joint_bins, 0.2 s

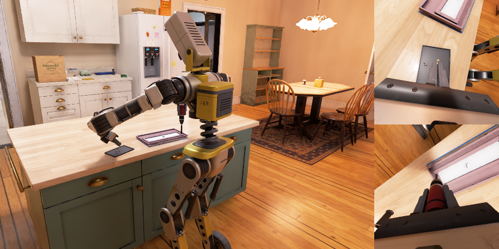R joints 72 67 -79 120 -99 89 -97, 370 -269 167, 0 0 -100, 49 87 0, 35. L joints 50 49 -69 77 -69 61 -81, 470 186 52, 0 -67 -74, -100 0 0, 2. Torso joints 426. Base. Camera -730 1027 620, 60 -74 -30, -77 -63 2

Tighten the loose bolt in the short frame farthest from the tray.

129 128 128 128 129 129 128 0 128 128 128 128 128 128 128 1 128 128 128 128
